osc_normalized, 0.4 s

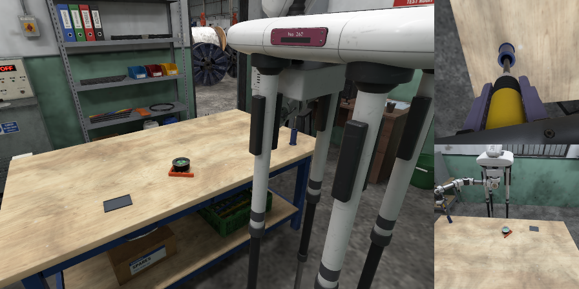R 564 -569 229, 0 1 -100, 99 10 0, 33. Base. Camera -361 636 678, 75 -50 -42, -56 -83 -2

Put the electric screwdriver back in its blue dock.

[0.005, 0.005, -0.239, 0.000, 0.000, 0.000, 1.00, 0.000, 0.000, 0.000]
